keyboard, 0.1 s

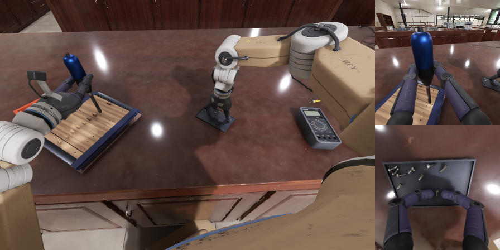R 124 542 475, -1 100 0, 74 1 -67, 13, tips 0 -16 130, 0 14 131. L -277 278 401, 18 9 98, 98 -4 -18, 23, tips 0 -6 151, 0 -45 156. Base. Head -28 50. Camera 543, 0 77 64, 100 0 0

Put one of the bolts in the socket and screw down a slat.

R> f1 w1 L> x15
